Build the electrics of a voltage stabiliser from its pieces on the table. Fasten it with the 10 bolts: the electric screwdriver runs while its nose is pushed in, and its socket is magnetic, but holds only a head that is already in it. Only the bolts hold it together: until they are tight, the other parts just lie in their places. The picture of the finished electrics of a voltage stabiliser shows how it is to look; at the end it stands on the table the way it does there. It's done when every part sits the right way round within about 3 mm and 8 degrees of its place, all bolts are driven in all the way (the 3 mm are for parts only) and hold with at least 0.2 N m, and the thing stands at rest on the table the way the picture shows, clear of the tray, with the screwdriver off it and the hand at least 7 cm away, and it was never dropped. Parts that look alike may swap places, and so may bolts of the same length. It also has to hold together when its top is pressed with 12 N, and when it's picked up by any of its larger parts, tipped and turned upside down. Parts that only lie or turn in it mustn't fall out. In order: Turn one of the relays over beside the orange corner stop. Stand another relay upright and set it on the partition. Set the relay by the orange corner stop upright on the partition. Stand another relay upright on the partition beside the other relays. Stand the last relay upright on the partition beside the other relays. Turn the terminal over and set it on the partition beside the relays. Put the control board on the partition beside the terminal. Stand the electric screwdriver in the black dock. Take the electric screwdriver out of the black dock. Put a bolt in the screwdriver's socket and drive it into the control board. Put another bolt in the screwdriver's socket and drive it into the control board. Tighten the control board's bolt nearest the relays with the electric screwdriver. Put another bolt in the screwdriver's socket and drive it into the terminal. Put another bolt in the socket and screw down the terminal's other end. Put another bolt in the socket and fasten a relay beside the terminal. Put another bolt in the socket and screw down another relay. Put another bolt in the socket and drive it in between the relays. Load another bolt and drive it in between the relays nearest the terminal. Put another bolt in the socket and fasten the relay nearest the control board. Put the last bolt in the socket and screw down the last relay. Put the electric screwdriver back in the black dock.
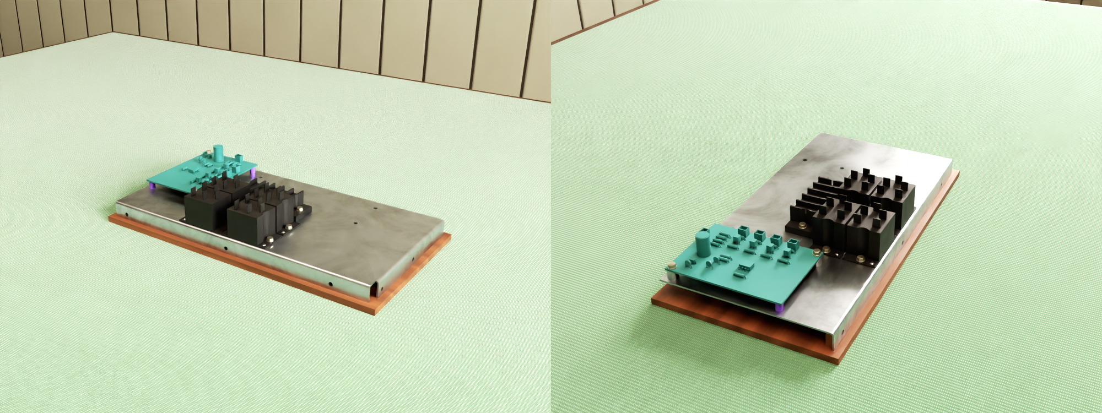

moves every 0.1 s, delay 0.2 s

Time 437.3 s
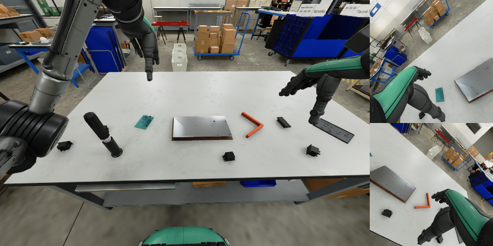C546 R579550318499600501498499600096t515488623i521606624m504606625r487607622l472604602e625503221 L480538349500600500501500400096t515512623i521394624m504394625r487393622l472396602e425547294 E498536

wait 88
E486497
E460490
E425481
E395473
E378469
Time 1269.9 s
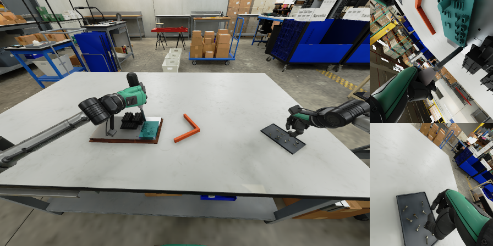C543 R616601343500600502532498595003t517534606i518560608m507543574r490540566l479539559e628548236 L452568375475513596404484477000t516438616i522453618m505468616r490462575l477464573e388559259 E502529

hold
hold
hold
hold
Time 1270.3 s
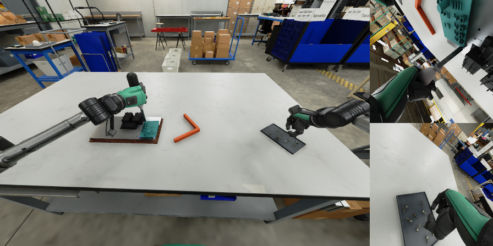C543 R616601343500600502532498595003t517534606i518560608m507543574r490540566l479539559e628548236 L452568375475513596404484477000t516438616i522453618m505468616r490462575l477464573e388559259 E502529

hold
hold
hold
hold
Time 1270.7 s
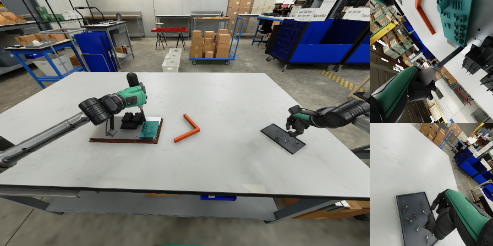C543 R616601343500600502532498595003t517534606i518560608m507543574r490540566l479539559e628548236 L452568375475513596404484477000t516438616i522453618m505468616r490462575l477464573e388559259 E502529

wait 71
R499502500 L500501499
R497510501500499500500 L500498499
R495516502500498500500 L500495500
R496515502 L500493500
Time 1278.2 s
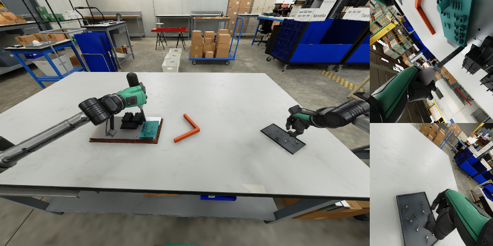C543 R616601343501600502532498595003t517534606i518560608m507543574r490540566l479539559e628548236 L452568375475513596404484477000t516438616i522453618m505468616r490462575l477464573e388559259 E502529

R498510500 L501488499
R500504499 L501482499
L500481499
L500478499
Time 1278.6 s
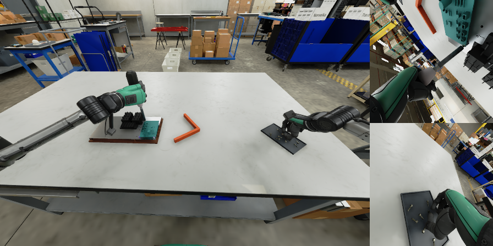C544 R615607343500600502531498595003t517534606i518560608m507543574r490540566l479539559e628551236 L452566374475512596404484477000t516438616i522453618m505468616r490462575l477464573e388558259 E502529

L500476499499500499500
L501469499499498498500
R500500499 L503462500499497498500
L509455501498495497500
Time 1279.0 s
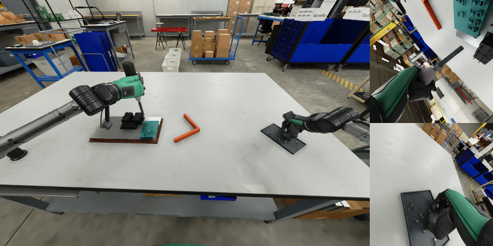C543 R615607343500600502531498595003t517534606i518560608m507543574r490540566l479539559e628551236 L452559374475512596404484477000t516438616i522453618m505468616r490462575l477464573e387555260 E502529

L519458504497492495500
L536473508497491494500
L549490512498490494500
L555501513499489493500
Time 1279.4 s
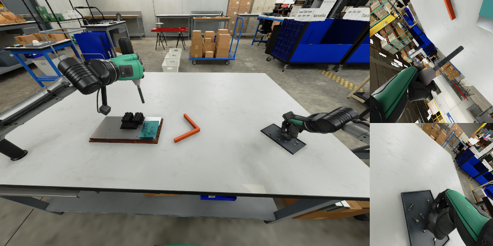C543 R615607343501600502531498595003t517534606i518560608m507543574r490540566l479539559e628551236 L456541375468516594405488470000t516438616i522453618m505468616r490462575l477464573e391552268 E502529

L555505510499489493500e553512535
L556505502500489493500
L555502492500489493500
L550498479500489493500
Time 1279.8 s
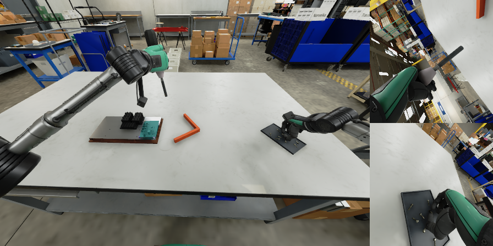C544 R615607343501600502531498595003t517534606i518560608m507543574r490540566l479539559e628551236 L476540380456521588410495456000t516438616i522453618m505468616r490462575l477464573e411557284 E502529

L545495468501489493500
L541494462502490493500
L539494461501490493500
L537494463501491494500
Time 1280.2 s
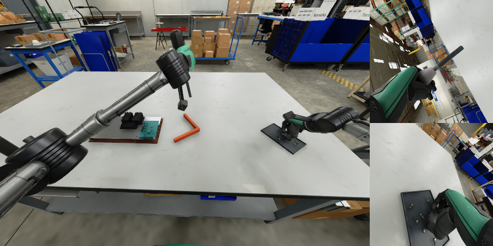C544 R615607343501600502531498595003t517534606i518560608m507543574r490540566l479539559e628551236 L496540373445525580418504443000t516438616i522453618m505468616r490462575l477464572e432560291 E502529

L535494466501492495500
L530495470501493496500
L526496473501494497500
L522495477501495498500e524491501
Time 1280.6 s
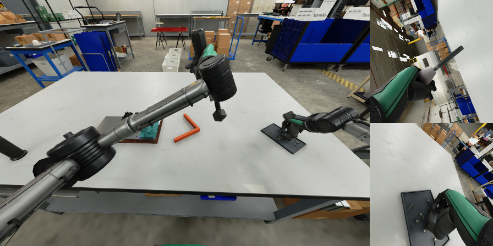C544 R615607343500600502531498595003t517534606i518560608m507543574r490540566l479539559e628551236 L511538357438528573427512433000t516438616i522453618m505468616r490462575l477464572e448560293 E502529

L517496483500497498500e517488502
L509497491500498498500
hold
hold
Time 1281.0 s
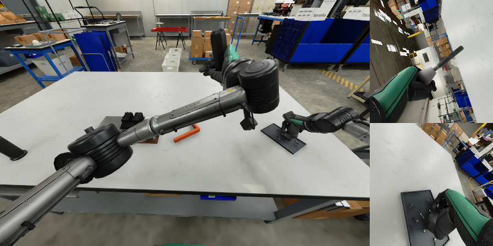C544 R615607343500600502531498595003t517534606i518560608m507543574r490540566l479539559e628551236 L520536349434529570431516429000t516438616i522453618m505468616r490463575l477464572e458557293 E502529

hold
L500498499
hold
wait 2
R500500500
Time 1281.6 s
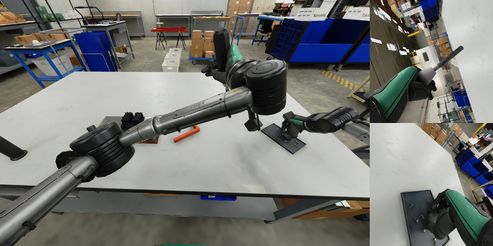C544 R615607343500600502531498595003t517534606i518560608m507543574r490540566l479539559e628551236 L521536347434529569432516428000t516438616i522453618m505468616r490463575l477464572e459556293 E502529

R500501500
hold
R500502499t500501500i500498500
Rt500504500i500495500
hold
R500502499t500503500i500496500
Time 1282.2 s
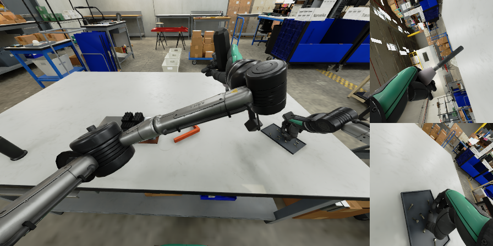C543 R615607344500600502531498595003t517534606i518560608m507543574r490540566l479539559e627551236 L521536347434529569432516428000t516438616i522453618m505468616r490463575l477464572e459556293 E502529

Rt500502500i500496500
Ri500496500
Rt500502500
Rt500501501i500500501
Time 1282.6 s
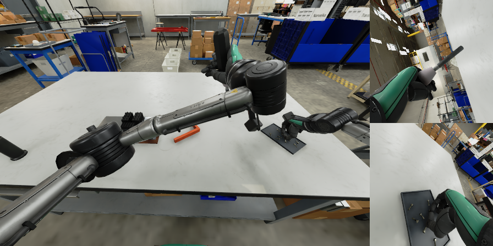C543 R615607344500600503531497595000t518538606i519554607m507543574r490540566l479539559e628551236 L521536347434529569432516428000t516438616i522453618m505468616r490463575l477464572e459556293 E502529

Rt500501499i500499499m499500499r500500499
Rm500500497r500500497l500501498e498508499
Rt500502499i500497499
Rm500500497r500500497l500500497
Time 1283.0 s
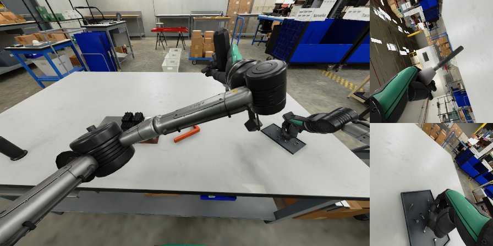C543 R615607344500600503531497595000t518539606i519553608m507543574r490540566l479539559e628551236 L521536347434529569432516428000t516438616i522453618m505468616r490463575l477464572e459556293 E502529

Rm500500497r500501498l500500498
Rr500501498l500501498
R499500499t500502499i500498499
R499498499t500501499
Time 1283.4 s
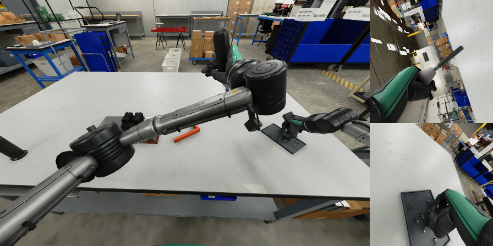C543 R615608344500600502531498595000t517539606i519552607m507544570r490540562l479539556e627553236 L521536347434529569432516428000t516438616i522453618m505468616r490463575l477464572e459556293 E502529

R500495500i500499500
R501494500r500500501l500500501
Rm500500501
R500498499
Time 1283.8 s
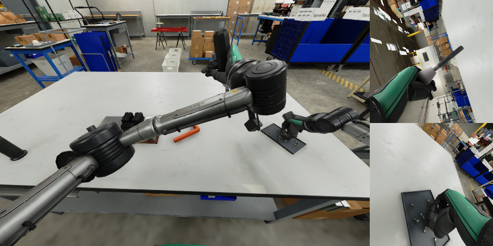C544 R615607343500600502531498595000t517539606i519552607m507544569r490541561l479540555e627553236 L521536347434529569432516428000t516438616i522453618m505468616r490463575l477464572e459556293 E502529

Rt500501500
hold
Rl500499501
hold
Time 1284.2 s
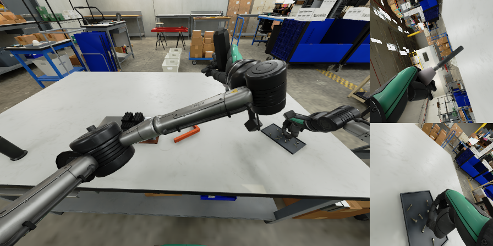C543 R615606343500600502531498595000t517539606i519552608m507543570r490541562l479540556e627552236 L521536347434529569432516428000t516438616i522453618m505468616r490463575l477464572e459556293 E502529

hold
Rm500500501
Rr500500501
Ri500498499
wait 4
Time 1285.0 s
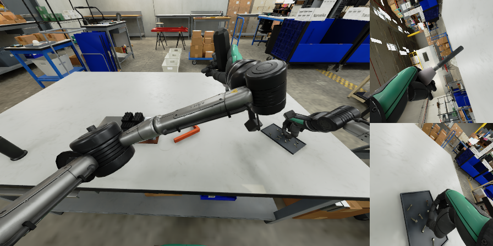C543 R615606343500600502531498595000t517539606i519552608m507543570r490541563l478539557e627552236 L521536347434529569432516428000t516438616i522453618m505468616r490463575l477464572e459556293 E502529

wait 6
R499495499
R499484499
R497475499501499502500
R490472499502496508500
R482476499504494514500
R477482499504494517500
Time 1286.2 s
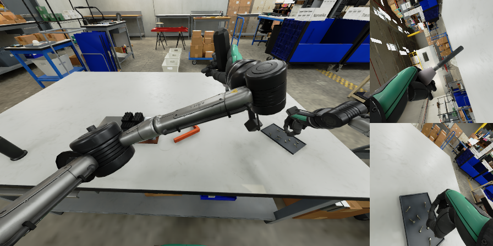C543 R614601343499600503530498595000t517539606i519552608m507543570r490541563l478539557e628550235 L521536347434529569432516428000t516438616i522453618m505468616r490463575l477464572e459556293 E502529

R475488500504494517500
R475491500503493518500
R477493500503493518500
R478494500503493518500
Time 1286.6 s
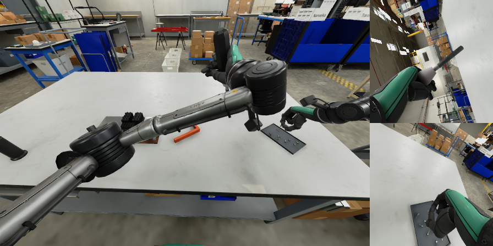C543 R605593343478597507522498597000t517539606i519552608m507543570r490541563l478539557e629547233 L521536347434529569432516428000t516438616i522453618m505468616r490463575l477464572e459556293 E502529

R478494500502494518500
R478494500501494518500
R478494500501493517500
R478495500501493517500
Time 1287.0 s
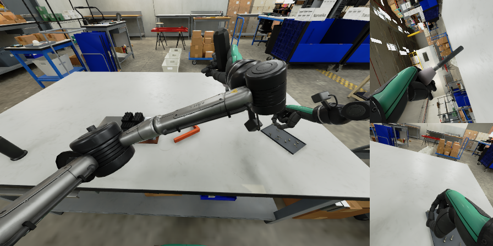C543 R594590343453588507513499599000t517539606i519552608m507543570r490541563l478539557e629548232 L521536347434529569432516428000t516438616i522453618m505468616r490463575l477464572e459556293 E502529

R478495500501494518500
R478495500501494518500e494516506
R479494501500493518500
R479494501499493517500
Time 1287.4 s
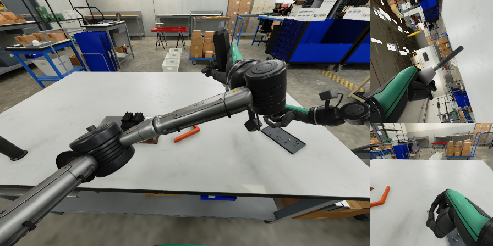C543 R584587344432573503504499600000t517539606i519552608m507543570r490541563l478539557e627554234 L521536347434529569432516428000t516438616i522453618m505468616r490463575l477464572e459556293 E502529

R478494501499493517500
R478495501499494518500
R477496502498494518500
R476496502497493517500
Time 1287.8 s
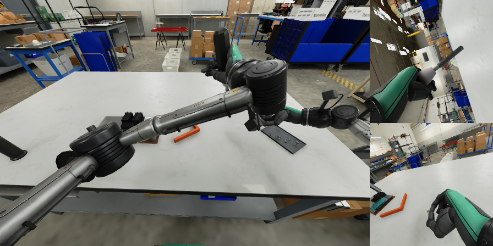C544 R574584344416554495494500600000t517539606i519552608m507543570r490541563l478539557e623563238 L521536347434529569432516428000t516438616i522453618m505468616r490463575l477464572e459556293 E502529

R475495501497493517500
R475494501497494517500
R474494501497494517500
R473494501496493517500
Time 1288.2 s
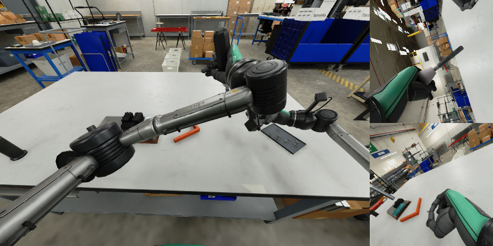C544 R564581344406531485484500599000t517539606i519552608m507543570r490541563l478539557e616572244 L521536347434529569432516428000t516438616i522453618m505468616r490463575l477464572e459556293 E502529

R473494500496493516500
R474493498496494515500e485511508
R476494496496496512500 L500502500e498498501
R480494494497497508500 L502508500e495495502
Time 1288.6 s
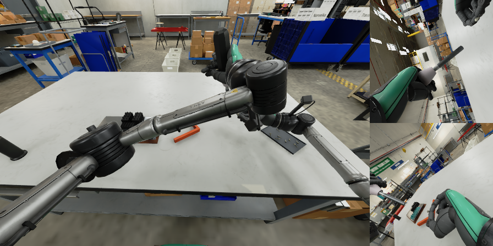C544 R553578345403506475475500597000t517539606i519552608m507543570r490541563l478539557e608579250 L521536347434529569432516428000t516438616i522453618m505468616r490463575l477464572e459556293 E502529

R486495495499499504500 L504514501e495496502
L505517502499501499500
L504515502498501499500
R500499499500500500500 L502508500
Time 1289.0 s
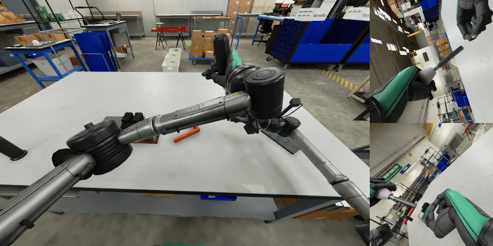C543 R545575343405493470470500595000t517539606i519552608m507543570r490541563l478539557e605582250 L522540348434529569432516428000t516438616i522453618m505468616r490463575l477464572e458555294 E502529

hold
L500498499
hold
hold
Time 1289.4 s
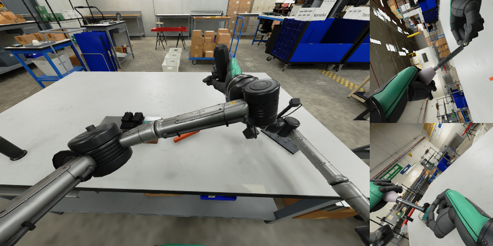C544 R544575343405492470470500595000t517539606i519552608m507543570r490541563l478539557e605582250 L523544348434530569432516429000t516438616i522453618m505468616r490463575l477464572e458557293 E502529

R500499500
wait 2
R500500499
Rt501504498i501496497
Rt502509496i502492495m500500499r500500498l501501499
Rt502513492i503487491m500500497r499500497l501501498
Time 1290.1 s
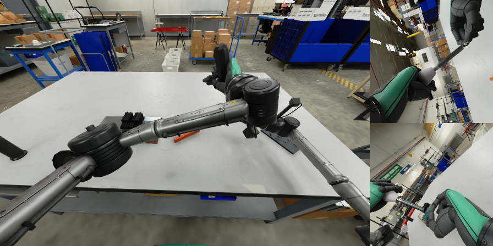C544 R544575343405492470470500595000t517539606i519552608m507543570r490541563l478539557e605582250 L523544348434530569432516429000t516438616i522453618m505468616r490463575l477464572e458557293 E502529

hold
Rt502513492m500500497r500500497l500500498
Rm500500497l500500498
Rm500500497r500501497l500500498
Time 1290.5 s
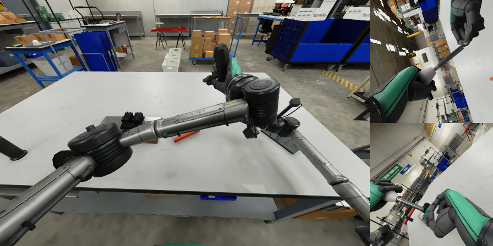C544 R545575343405492470470500596000t518540606i519552608m507543568r490541560l479540555e605582250 L523544348434530569432516429000t516438616i522453618m505468616r490463575l477464572e458557293 E502529

Rl500501498
Rm500501498l500501498
Rr500501498
Rl500501499
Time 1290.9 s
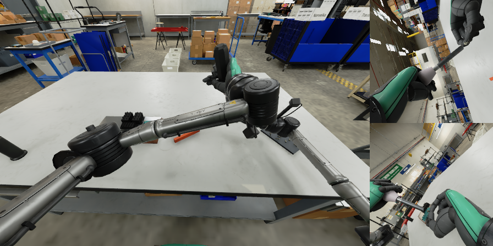C544 R544575343405492470470500595000t518540606i519552608m507543565r490542558l479540553e605582250 L523544348434530569432516429000t516438616i522453618m505468616r490463575l477464572e458557293 E502529

hold
hold
hold
Ri503487490
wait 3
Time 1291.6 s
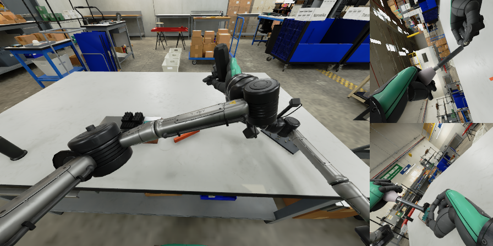C544 R544575343405492470470500595000t518540606i519552608m507544563r490543556l478542551e605582250 L523544348434530569432516429000t516438616i522453618m505468616r490463575l477464572e458557293 E502529

hold
hold
hold
hold
hold
Rt501513493
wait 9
L501500499
L502502499
L502504500
L501503500
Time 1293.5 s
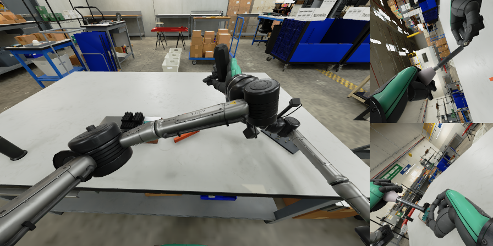C544 R545575343405492470470500595000t518540606i519552608m507544563r490543556l478542551e605582250 L523544348434530569432516429000t516438616i522453618m505468616r490463575l477464572e458557293 E502529

L501502500
hold
L501500499
L501500499
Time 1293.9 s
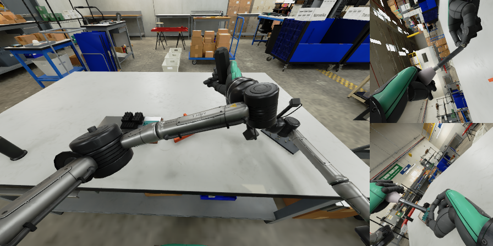C544 R545575343405492470470500595000t518540606i519552608m507544563r490543556l478542551e605582250 L524546349434530569432516429000t516438616i522453618m505468616r490463575l477464572e458557293 E502529

hold
L501499500
L501498500500500500500
L503497501499500502500e503493501
